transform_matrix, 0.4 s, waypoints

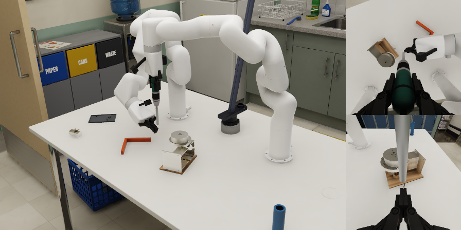R 403 -132 123, 0 88 -47, 100 1 0, 0. L 402 -100 350, 0 0 -100, -27 -96 0, 33. Camera 1446 1161 953, -61 -67 -42, -73 69 -5
right matrix: -0.006 1.000 -0.003 0.403 0.474 0.005 0.880 -0.132 0.880 0.004 -0.474 0.123; gripper: 0.000
left matrix: 0.964 -0.265 0.002 0.402 -0.265 -0.964 0.002 -0.100 0.001 -0.002 -1.000 0.350; gripper: 0.033

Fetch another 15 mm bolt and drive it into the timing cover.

right matrix: 0.003 1.000 0.009 0.403 0.489 -0.009 0.872 -0.128 0.872 0.002 -0.489 0.104; gripper: 0.012
left matrix: 0.964 -0.264 0.002 0.402 -0.264 -0.964 0.003 -0.031 0.001 -0.003 -1.000 0.368; gripper: 0.000
